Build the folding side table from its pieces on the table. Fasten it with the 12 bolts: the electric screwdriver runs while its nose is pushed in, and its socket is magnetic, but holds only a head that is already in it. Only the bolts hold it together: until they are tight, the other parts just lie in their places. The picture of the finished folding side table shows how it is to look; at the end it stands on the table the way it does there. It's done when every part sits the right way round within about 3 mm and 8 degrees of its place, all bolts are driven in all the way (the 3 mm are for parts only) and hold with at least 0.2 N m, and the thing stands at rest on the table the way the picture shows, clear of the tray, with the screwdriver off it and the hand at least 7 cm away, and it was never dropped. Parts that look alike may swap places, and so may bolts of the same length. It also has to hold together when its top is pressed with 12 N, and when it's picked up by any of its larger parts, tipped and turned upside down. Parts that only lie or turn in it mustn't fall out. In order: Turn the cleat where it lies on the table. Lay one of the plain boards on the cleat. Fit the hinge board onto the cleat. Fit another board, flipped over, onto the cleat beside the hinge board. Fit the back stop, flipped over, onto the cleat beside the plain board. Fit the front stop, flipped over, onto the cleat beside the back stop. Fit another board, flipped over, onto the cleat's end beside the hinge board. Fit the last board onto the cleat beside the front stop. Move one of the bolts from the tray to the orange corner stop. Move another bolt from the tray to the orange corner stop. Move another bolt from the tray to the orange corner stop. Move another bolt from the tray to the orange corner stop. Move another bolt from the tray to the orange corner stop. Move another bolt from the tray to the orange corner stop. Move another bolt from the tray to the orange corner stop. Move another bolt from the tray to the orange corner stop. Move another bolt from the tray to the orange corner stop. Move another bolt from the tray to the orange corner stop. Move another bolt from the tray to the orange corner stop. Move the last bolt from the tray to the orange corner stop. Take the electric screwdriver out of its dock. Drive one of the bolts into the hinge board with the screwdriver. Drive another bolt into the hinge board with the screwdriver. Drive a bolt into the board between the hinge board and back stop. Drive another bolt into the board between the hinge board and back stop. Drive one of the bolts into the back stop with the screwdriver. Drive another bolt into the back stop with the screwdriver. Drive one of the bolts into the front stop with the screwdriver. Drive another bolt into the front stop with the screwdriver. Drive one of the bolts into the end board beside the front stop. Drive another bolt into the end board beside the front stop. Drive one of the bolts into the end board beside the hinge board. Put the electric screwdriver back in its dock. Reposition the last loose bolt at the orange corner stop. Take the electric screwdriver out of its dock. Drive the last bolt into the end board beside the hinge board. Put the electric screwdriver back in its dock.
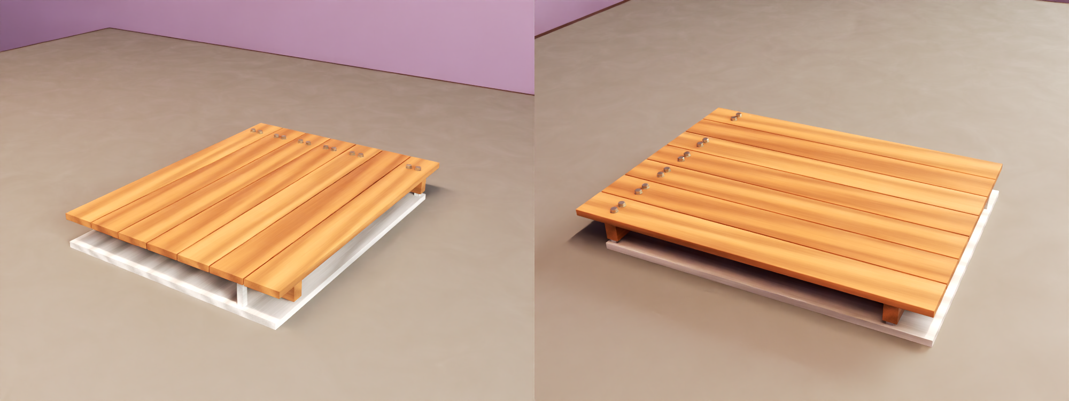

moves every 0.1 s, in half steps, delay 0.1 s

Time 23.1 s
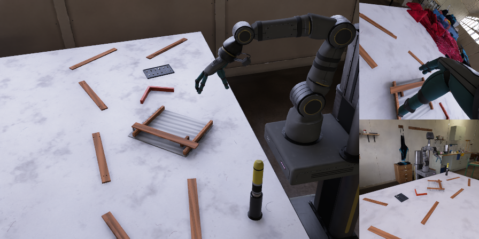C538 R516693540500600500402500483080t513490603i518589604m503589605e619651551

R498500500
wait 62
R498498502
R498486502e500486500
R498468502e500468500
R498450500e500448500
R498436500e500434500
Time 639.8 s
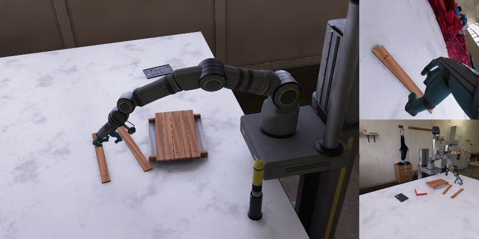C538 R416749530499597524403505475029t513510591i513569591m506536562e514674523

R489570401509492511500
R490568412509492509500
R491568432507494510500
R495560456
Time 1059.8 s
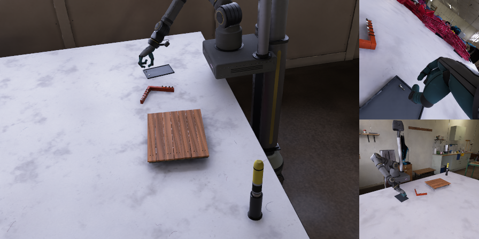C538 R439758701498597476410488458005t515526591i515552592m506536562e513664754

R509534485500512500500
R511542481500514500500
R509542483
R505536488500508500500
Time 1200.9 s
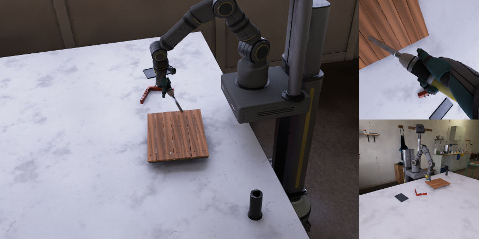C538 R476738623562570536428569491000t556580566i517528568m504522556e528641606

R502520640446516502500
R504518640449516512500
R504516640451516519500
R506514640456516527500
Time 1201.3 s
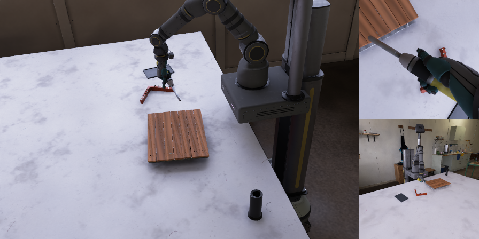C538 R476742644562578510425563479000t556580565i517528568m504522556e523643621

R506512640460516535500
R510512640467518542500
R511512638473520548500
R513512637481524551500
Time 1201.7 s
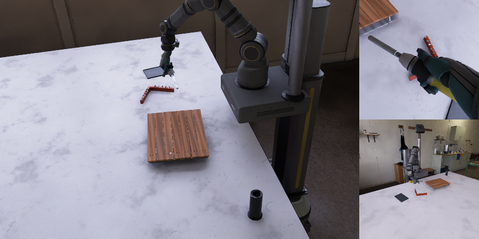C538 R476744662549587491414546475000t556580565i517528568m504522556e523645633

R511512636492526555500
R509512634500528554500
R509514628508530554500
R508514622514532551500
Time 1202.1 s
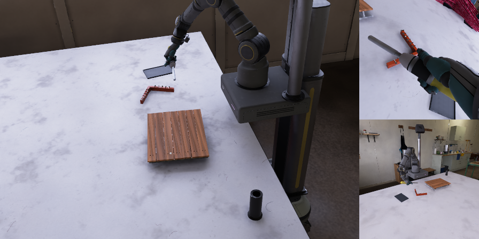C538 R477747684517597481402515488000t556580565i517527568m504522555e530649651

R507520606517530545500
R508530582519528537500e529520546
R506540552516520525500
R501550522511514515500
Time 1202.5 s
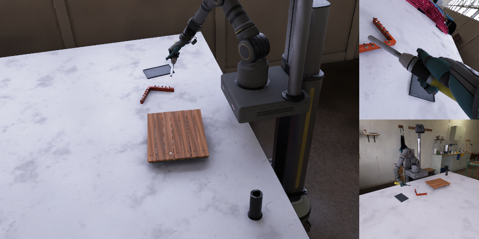C538 R478751699494599489400494503000t556580565i517527568m504522555e535652659

R498548502
R497540492
R497524492
hold
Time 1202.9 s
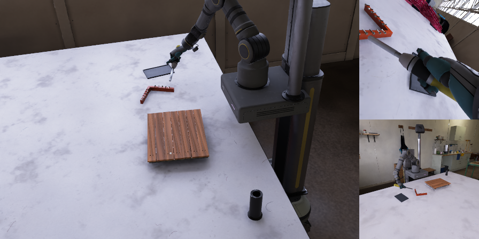C538 R477758700490599492401491506000t556580565i517527568m504522555e535655662

hold
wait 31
R500498498
R500500494
R499500488500498500500
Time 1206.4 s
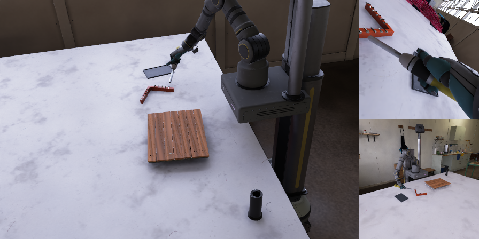C538 R477759699490599492401491506000t556580565i517527568m504522555e535655662

R499500484
R501500484
R499502484
R499502484
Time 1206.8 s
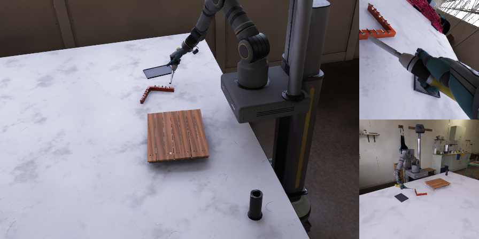C538 R477759698490599492401491505000t556580565i517527568m504522555e535655662

R497502482
R497500482
R497500486
R497500490
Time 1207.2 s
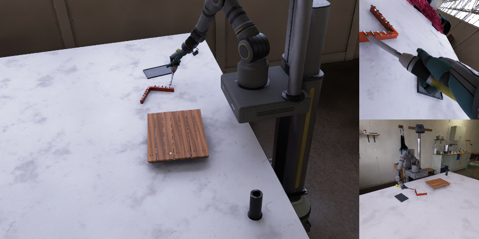C538 R477760695490599492401491505000t556580565i517527568m504522555e535654661

R497500492
R498500494
R498500494
R498500494
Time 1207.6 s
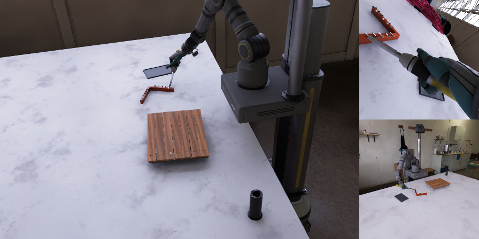C538 R477760694490599492401491505000t556580565i517527568m504522555e535654661

R498500494
hold
R498500496
R498500494
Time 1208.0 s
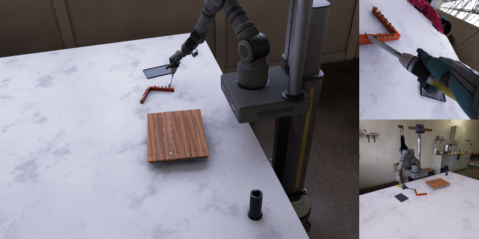C538 R476760693490599492401491505000t556580565i517527568m504522555e535654661

R500498500
hold
hold
hold
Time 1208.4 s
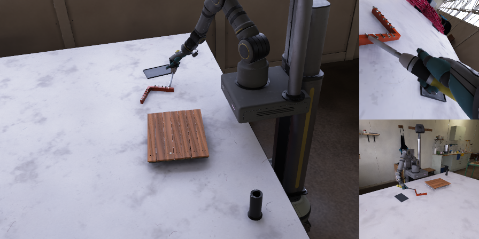C538 R476761693490599491401491505000t556580565i517527568m504522555e535654661

hold
hold
hold
hold
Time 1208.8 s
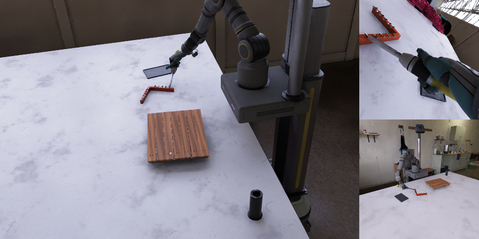C538 R476761693490599492401491505000t556580565i517527568m504522555e535654661

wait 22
R500500498
hold
R500502498
hold
R496502500
hold
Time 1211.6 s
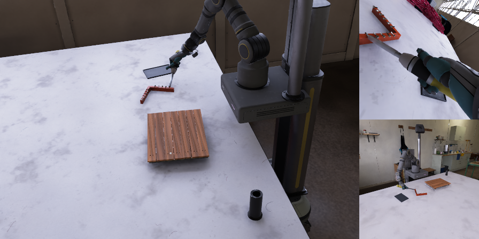C538 R476761693490599491401491506000t556580565i517527568m504522555e535654661

R498500498
R500500498502500500500
R502502498500500500500
R500512498490500503500
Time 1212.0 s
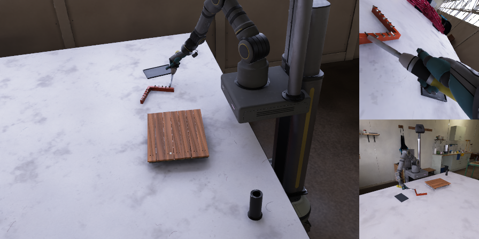C538 R476761693490599491401491505000t556580565i517527568m504522555e535655661

R500526498478500505500
R500540498466500508500
R500546496464500508500
R504536494470502494500
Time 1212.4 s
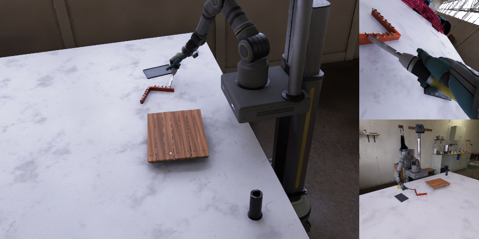C538 R476764693488598483401489506000t556580565i517527568m504522555e534659664

R507522491476504476500
R509508491483506461500
R509500491489506453500
R509496491490506449500
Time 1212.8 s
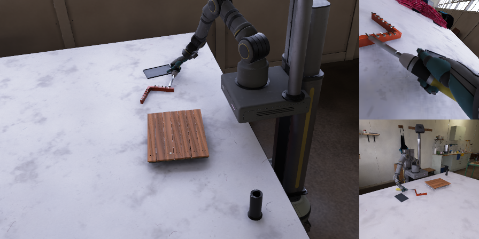C538 R478769692497594467400500510000t556580565i517527568m504522555e529664665

R510494493490506449500
R510494493490506449500
R510494493490506449500
R509492491490506447500
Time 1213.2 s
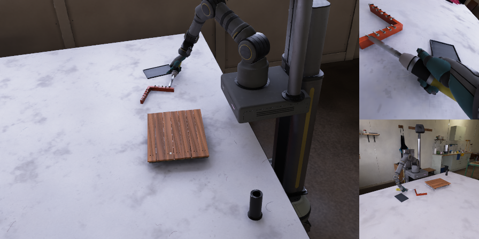C538 R480768692517591461404523512000t556580565i517527568m504522555e523665661

R509490491490506447500
R509490491490506447500
R510490493493506450500
R508492497495506462500
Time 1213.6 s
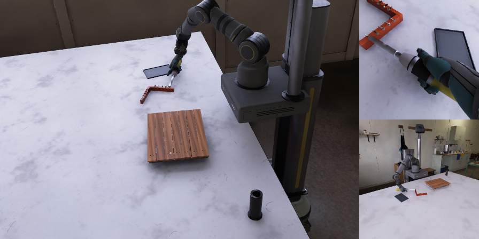C538 R483767690542578454416552513000t556580565i517527568m504522555e515671656

R504494498
hold
hold
hold
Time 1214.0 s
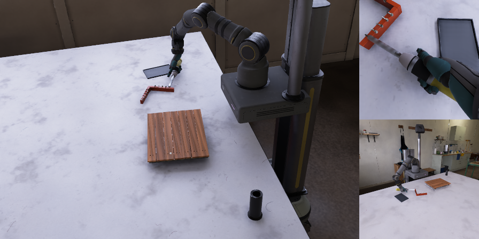C538 R484766690550572452423563513000t556580565i517527568m504522555e514673656

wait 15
R500498500
R500496504
R501494508
R503490510
R503480510
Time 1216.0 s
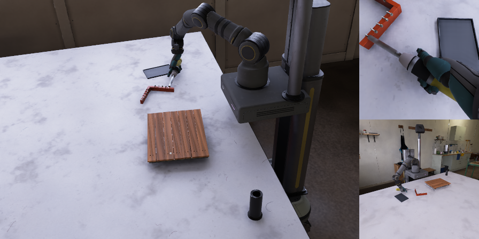C538 R484766690551571452424563513000t556580565i517527568m504522555e514673656

R503466508
R501458508
R500456506
R500466504
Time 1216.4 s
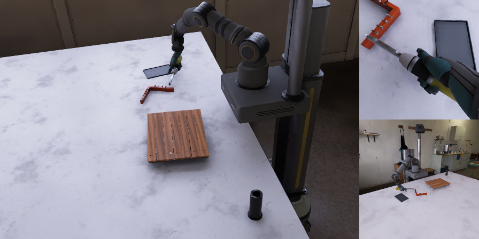C538 R484761692551572452424563514000t556580565i517527568m504522555e515671655

hold
hold
R498496500
hold
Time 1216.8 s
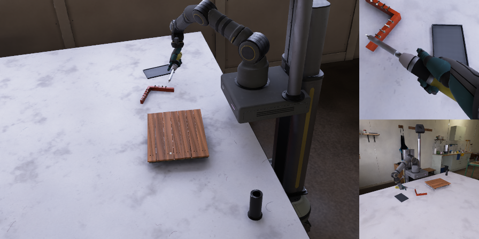C538 R484758692551572452424563514000t556580565i517527568m504522555e515670655

hold
hold
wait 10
R500490496500498500500
R497482490502496500500
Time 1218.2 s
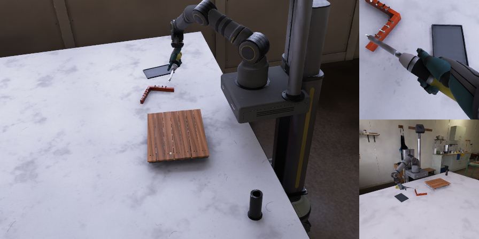C538 R484758692551572452424563514000t556580565i517527568m504522555e515670655

R494464468504490496500
R488450445505484492500
R480448415507476487500
R473456396511470485500
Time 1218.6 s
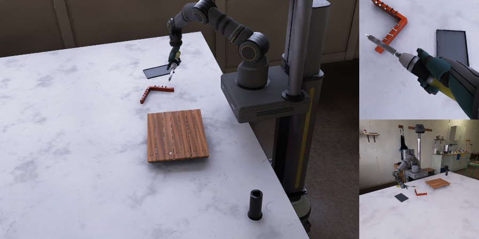C538 R483752686556571457425566510000t556580565i517527568m504522555e514664649

R468470382513466485500e481456405
R467480374515466485500
R469486370517464487500
R469488370519464489500
